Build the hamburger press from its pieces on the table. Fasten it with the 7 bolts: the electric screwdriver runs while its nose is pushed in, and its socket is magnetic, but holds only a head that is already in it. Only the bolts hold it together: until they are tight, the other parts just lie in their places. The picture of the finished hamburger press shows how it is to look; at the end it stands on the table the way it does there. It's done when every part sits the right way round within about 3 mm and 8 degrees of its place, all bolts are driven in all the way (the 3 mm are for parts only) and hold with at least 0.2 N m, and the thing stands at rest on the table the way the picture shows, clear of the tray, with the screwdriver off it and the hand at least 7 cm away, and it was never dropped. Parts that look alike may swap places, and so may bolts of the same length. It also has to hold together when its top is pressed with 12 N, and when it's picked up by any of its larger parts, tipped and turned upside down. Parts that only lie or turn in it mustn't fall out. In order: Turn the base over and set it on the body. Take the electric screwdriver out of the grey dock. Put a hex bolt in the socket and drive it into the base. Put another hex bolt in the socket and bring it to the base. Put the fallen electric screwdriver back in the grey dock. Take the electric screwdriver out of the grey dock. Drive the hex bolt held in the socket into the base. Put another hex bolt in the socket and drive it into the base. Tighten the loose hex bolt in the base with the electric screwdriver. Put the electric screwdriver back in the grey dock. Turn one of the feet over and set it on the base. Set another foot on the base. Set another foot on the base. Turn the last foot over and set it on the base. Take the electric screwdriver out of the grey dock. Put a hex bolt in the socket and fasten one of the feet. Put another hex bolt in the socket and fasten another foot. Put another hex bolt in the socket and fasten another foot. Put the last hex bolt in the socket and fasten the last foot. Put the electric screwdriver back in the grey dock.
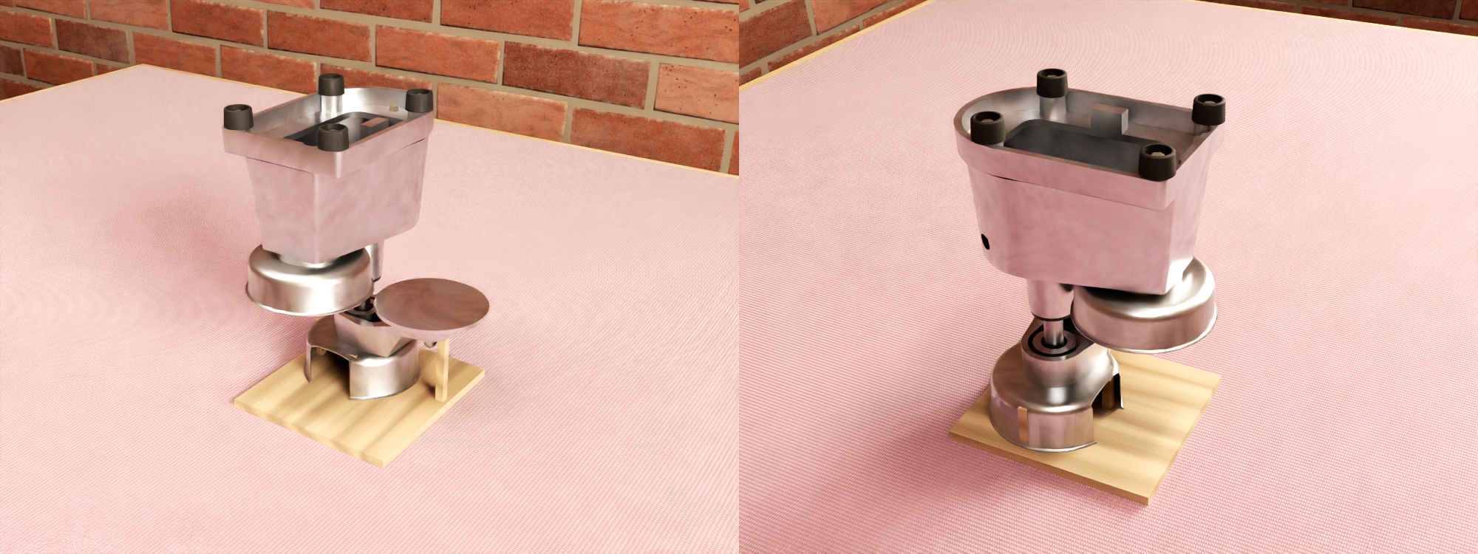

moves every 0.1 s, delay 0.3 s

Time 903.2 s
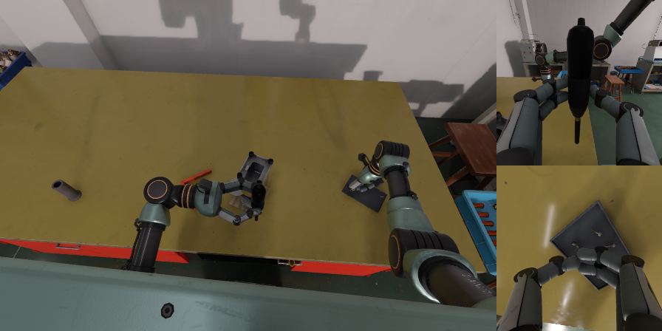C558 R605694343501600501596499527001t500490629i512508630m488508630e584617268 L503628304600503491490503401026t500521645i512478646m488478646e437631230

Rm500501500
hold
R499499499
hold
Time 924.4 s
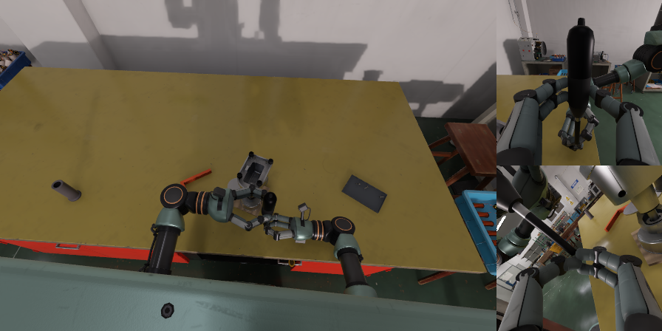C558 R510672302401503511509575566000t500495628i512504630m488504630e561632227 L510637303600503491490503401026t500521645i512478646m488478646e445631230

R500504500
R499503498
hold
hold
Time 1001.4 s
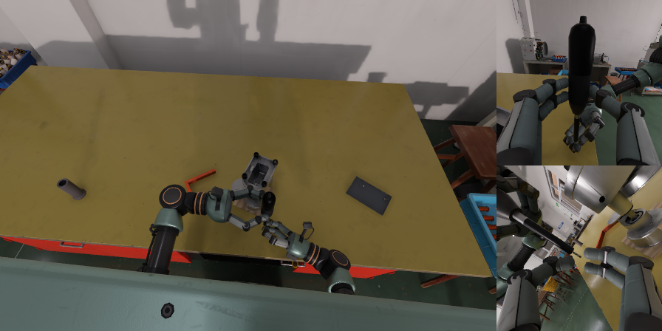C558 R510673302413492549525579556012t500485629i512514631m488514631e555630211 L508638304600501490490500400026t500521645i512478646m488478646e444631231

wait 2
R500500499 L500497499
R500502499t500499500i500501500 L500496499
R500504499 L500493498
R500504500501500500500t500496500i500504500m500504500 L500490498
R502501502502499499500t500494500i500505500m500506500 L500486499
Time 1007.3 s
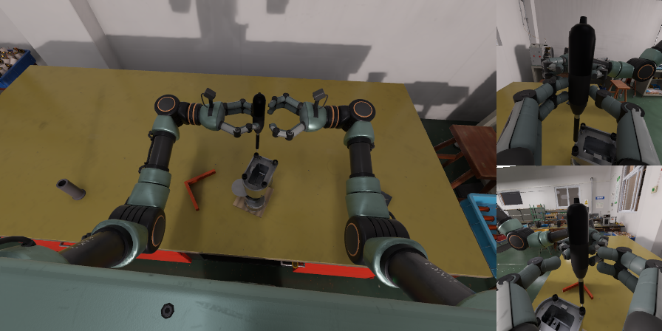C558 R512609354400499501501500600048t500467629i512532631m488532631e563617276 L503611356599501487487500401026t500521645i512478646m488478646e440620284

L499508498
L499505498
L500502498501500501500
hold
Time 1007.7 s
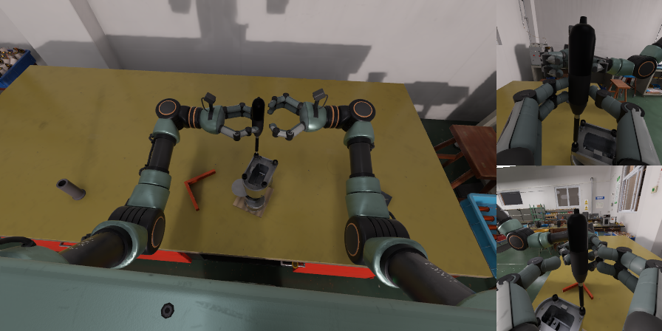C558 R512609354400499501501500600048t500467629i512532631m488532631e563617276 L503614356599501487487500401026t500521645i512478646m488478646e439620284

hold
hold
hold
hold
hold
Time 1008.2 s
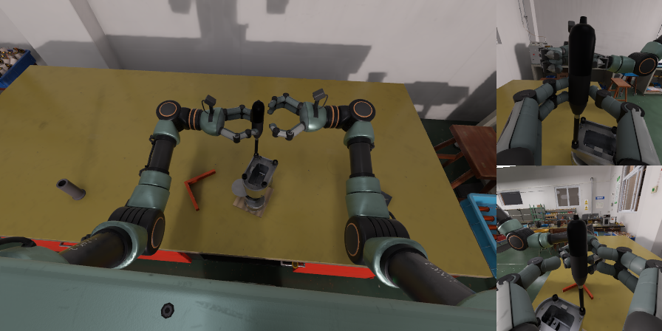C558 R512609354400499501501500600048t500467629i512532631m488532631e563617276 L503615356599502487487500401026t500521645i512478646m488478646e439621284

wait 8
L500499499
L501501499
L501502498
hold
hold
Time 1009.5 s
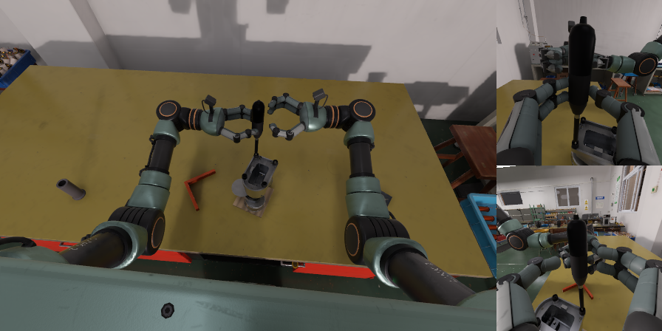C558 R512609354400499501501500600048t500467629i512532631m488532631e563617276 L503616356599502487487501401026t500521645i512478646m488478646e439620284

L500500499m500517494
hold
hold
L500499499
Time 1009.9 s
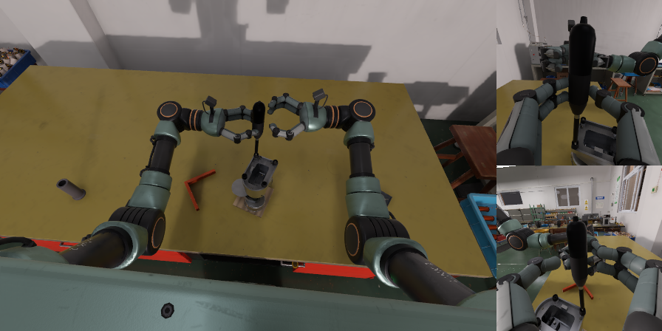C558 R512609354400499501501500600048t500467629i512532631m488532631e563617276 L503616356599502487487501401026t500521645i512478646m488478646e440621284

L500497499
L499496499
hold
L499497498
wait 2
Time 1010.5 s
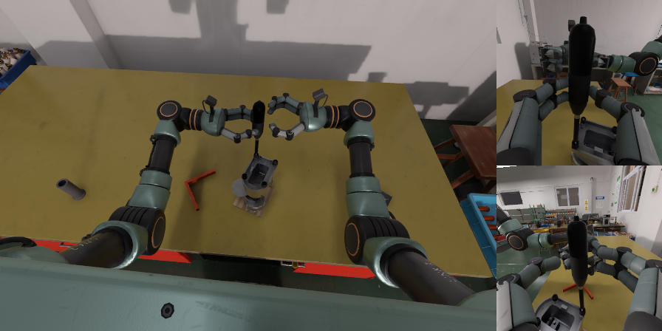C558 R512609354400499501501500600048t500467629i512532631m488532631e563617276 L503616356599502487487500401026t500521645i512478646m488478646e439620284

hold
hold
hold
L501500498
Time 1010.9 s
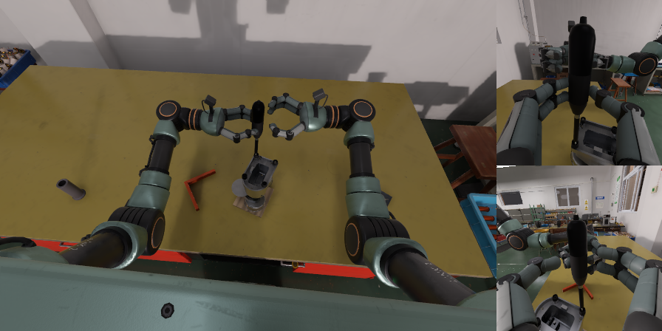C558 R512609354400499501501500600048t500467629i512532631m488532631e563617276 L503615356599502487487500401026t500521645i512478646m488478646e439621284

L502501497500500499500
hold
L500500498
L500499499
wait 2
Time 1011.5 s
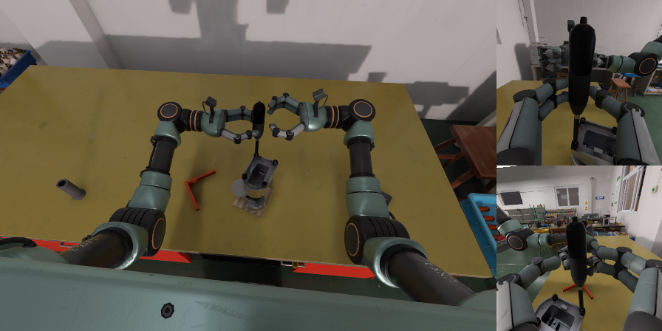C558 R512609354400499501501500600048t500467629i512532631m488532631e563617276 L503616355599501487487500401026t500521645i512478646m488478646e440621283

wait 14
L499498500
L499499500
L500501499
L500502498
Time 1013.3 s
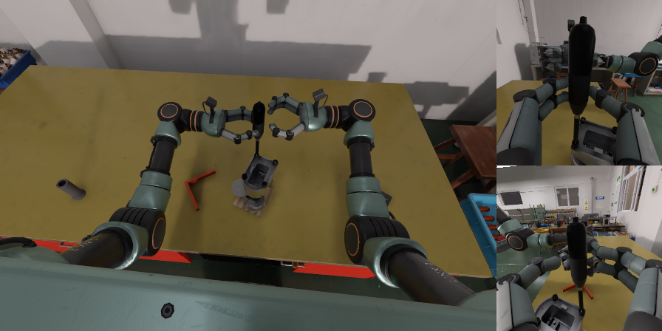C558 R512609354400499501501500600048t500467629i512532631m488532631e563617276 L503616355599501487487500401026t500521645i512478646m488478646e440621283

L500502498
L500501499
L500501499
hold
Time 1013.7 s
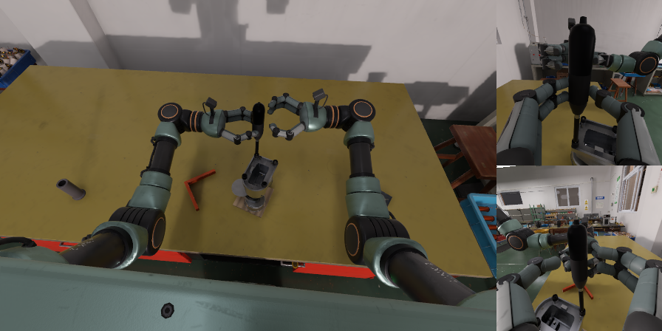C558 R512609354400499501501500600048t500467629i512532631m488532631e563617276 L503617356599501487487500401026t500521645i512478646m488478646e440621283

L500500498
hold
hold
L500500499
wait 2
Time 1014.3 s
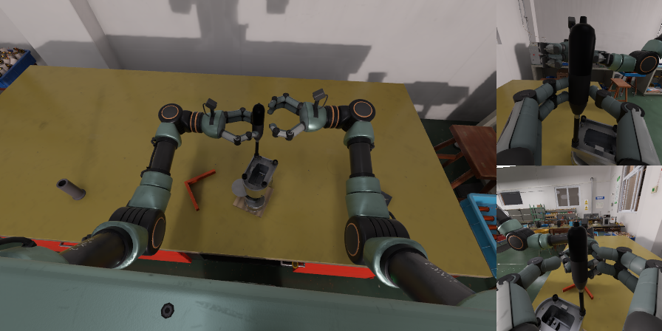C558 R512609355400499501501500600048t500467629i512532631m488532631e563617276 L503618356599501487487501401026t500521645i512478646m488478646e440621284

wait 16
L500499499
L500497499
L500496499
L500495499
L500495498
hold
hold
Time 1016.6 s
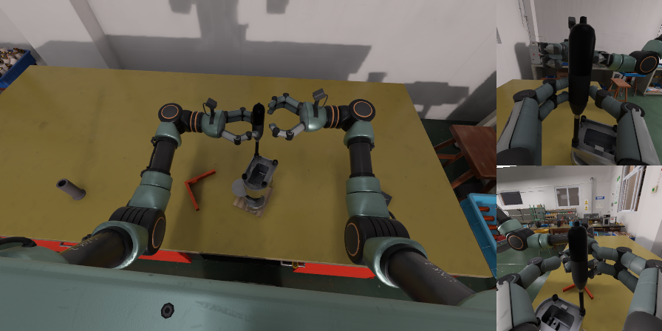C558 R512609354400499501501500600048t500467629i512532631m488532631e563617276 L503618356599502487487500401026t500521645i512478646m488478646e440621284

hold
hold
hold
hold
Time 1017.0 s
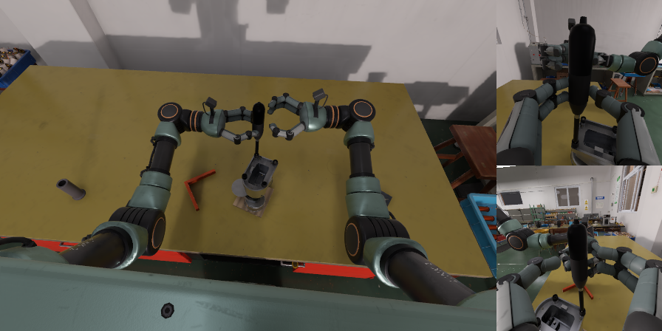C558 R512609354400499501501500600048t500467629i512532631m488532631e563617276 L503617356599501487487500401026t500521645i512478646m488478646e440621283

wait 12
L499499499
L499500499
L499501499
L500501498
L500501498
hold
L500500499
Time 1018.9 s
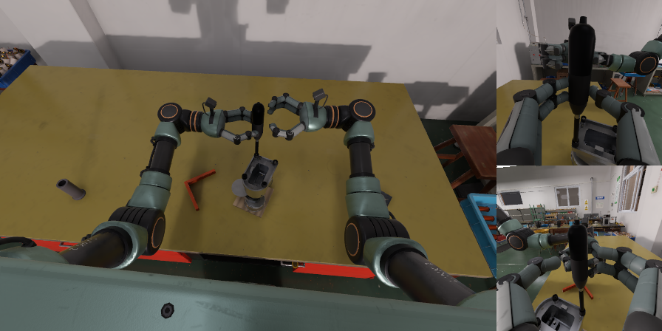C558 R512609354400499501501500600048t500467629i512532631m488532631e563617276 L503618356599501487487500401026t500521645i512478646m488478646e440621284

L500501499
hold
L500500498
hold
L500500499
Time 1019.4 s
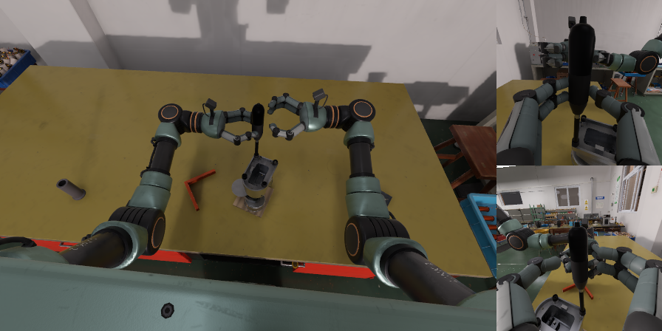C558 R512609354400499501501500600048t500467629i512532631m488532631e563617276 L503618356599501487487501401026t500521645i512478646m488478646e440621284

hold
hold
hold
hold
hold
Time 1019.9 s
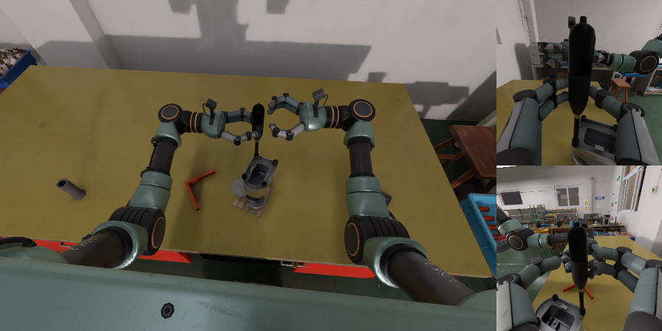C558 R512609355400499501501500600048t500467629i512532631m488532631e563617276 L503618356599501487487501401026t500521645i512478646m488478646e440621284

hold
hold
hold
hold
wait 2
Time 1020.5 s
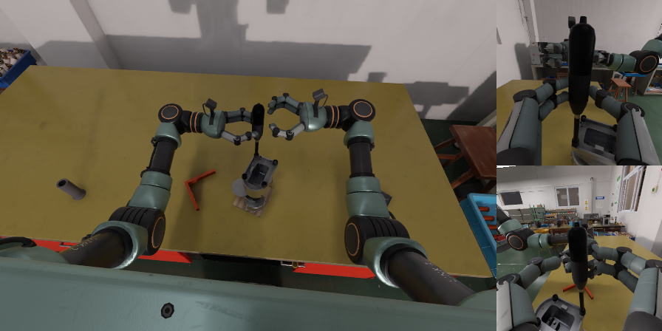C558 R512609355400499501501500600048t500467629i512532631m488532631e563617276 L503618356599501487487501401026t500521645i512478646m488478646e440621284

hold
hold
hold
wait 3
L500501499
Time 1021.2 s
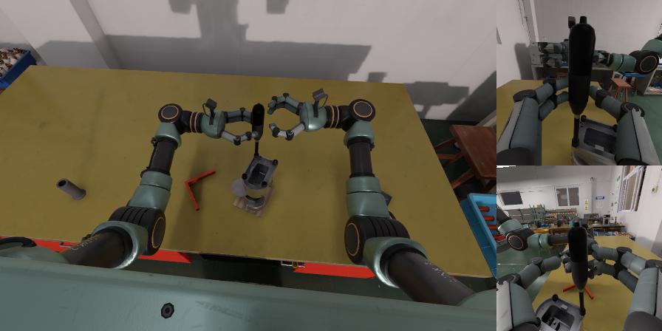C558 R512609354400499501501500600048t500467629i512532631m488532631e563617276 L503618356599501487487501401026t500521645i512478646m488478646e440621284

L500502499
L500502499
L500502499
L500502499
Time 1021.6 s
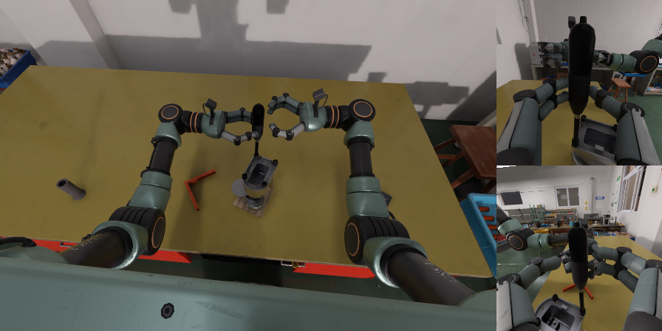C558 R512609355400499501501500600048t500467629i512532631m488532631e563617276 L503618356599501487487501401026t500521645i512478646m488478646e440621284

L500503499
hold
hold
hold
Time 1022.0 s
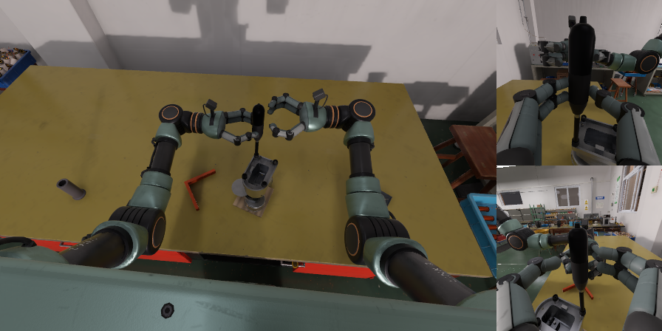C558 R512609355400499501501500600048t500467629i512532631m488532631e563617276 L503619356599501487487501401026t500521645i512478646m488478645e440620284

L499503498
hold
hold
L500502499
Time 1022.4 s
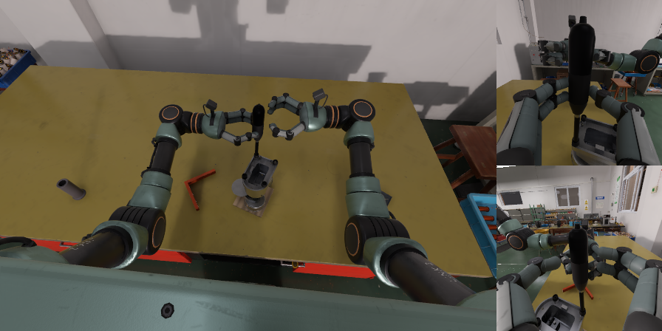C558 R512609355400499501501500600048t500467629i512532631m488532631e563617276 L503619356599501487487501401026t500521645i512478646m488478645e440620284

L500503499
hold
hold
hold
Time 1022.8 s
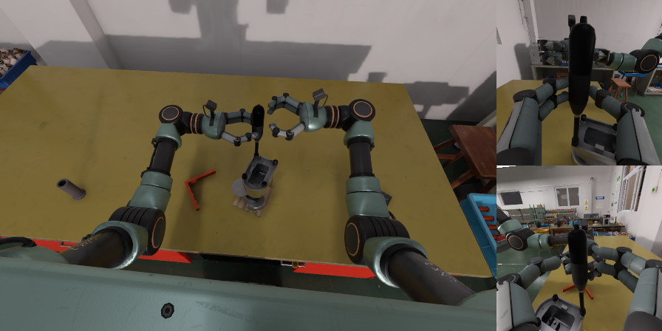C558 R512609355400499501501500600048t500467629i512532631m488532631e563617276 L503619356599501487487501401026t500521645i512478646m488478645e440621284

hold
hold
hold
hold
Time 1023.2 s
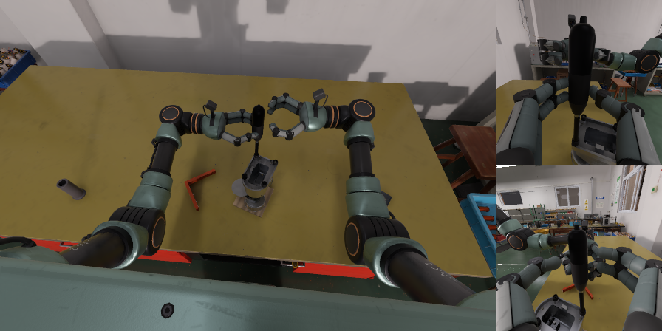C558 R512609355400499501501500600048t500467629i512532631m488532631e563617276 L503619356599501487487501401026t500521645i512478646m488478645e440621284

hold
hold
hold
hold
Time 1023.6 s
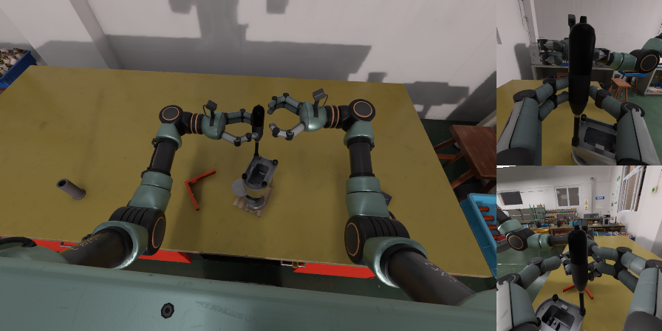C558 R512609355400499501501500600048t500467629i512532631m488532631e563617276 L503619356599501487487501401026t500521645i512478646m488478645e440621284

hold
hold
hold
hold
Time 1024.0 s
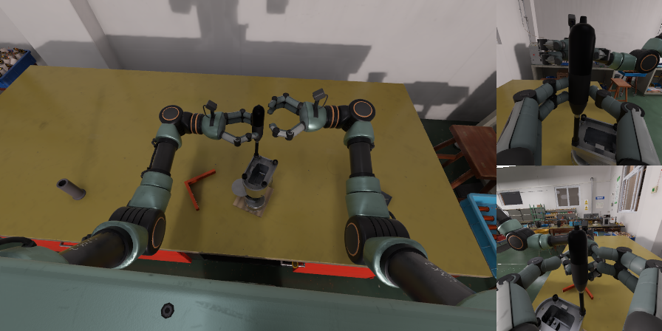C558 R512609355400499501501500600048t500467629i512532631m488532631e563617276 L503619356599501487487501401026t500521645i512478646m488478645e440621284

hold
hold
hold
R497500499
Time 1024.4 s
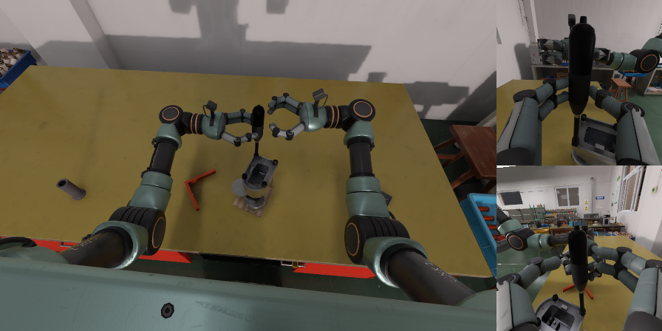C558 R512609355400499501501500600048t500467629i512532631m488532631e563617276 L503619356599501487487501401026t500521645i512478646m488478645e440621284

R493500498
R486501498
R482501498
R482501498
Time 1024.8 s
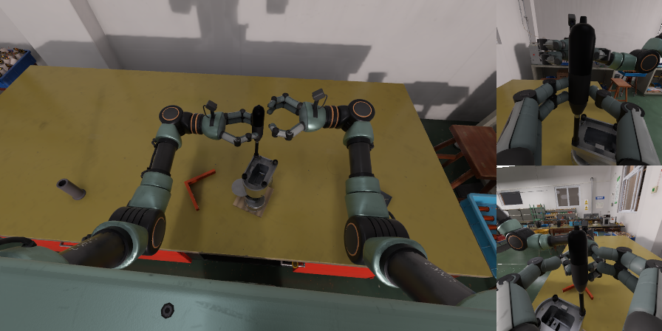C558 R511609354400499501501500600048t500467629i512532631m488532631e562617276 L503619356599501487487501401026t500521645i512478646m488478645e440621284

R485500498
R490500498
R494500498
R498500499
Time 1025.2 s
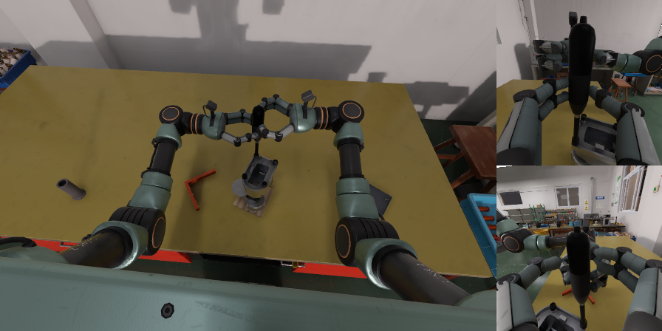C558 R504609354400499501501500600048t500467629i512532631m488532631e558618276 L503619356599501487487501401026t500521645i512478646m488478645e440621284

hold
Rt500503500i500497500m500497500
Rt500505500i500495500m500495500
Ri500495500m500495500
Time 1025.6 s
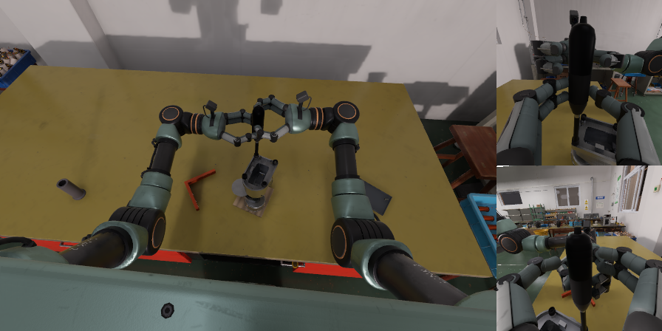C558 R503610354400499501501500600048t500467629i512532631m488532631e556618275 L503619356599501487487501401026t500521645i512478646m488478645e440621284

Ri500498500m500498500
Rt500504499i500498499m500498499
Rt500507498i500495498m500495498
Rt500510496i500493497m500493497
